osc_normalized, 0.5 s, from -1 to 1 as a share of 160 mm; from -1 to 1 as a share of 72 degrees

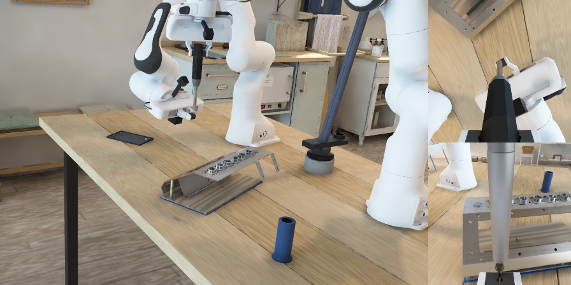R 415 -193 173, -25 95 -21, 97 26 0, 2. L 412 -181 380, 0 1 -100, 96 -28 0, 28. Camera 1229 1119 595, -54 -78 -31, -83 55 8

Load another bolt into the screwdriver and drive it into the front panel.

[0.000, 0.000, 0.006, 0.000, 0.000, 0.000, 0.99, -0.010, 0.000, -0.035, 0.000, 0.000, 0.000, 1.00]
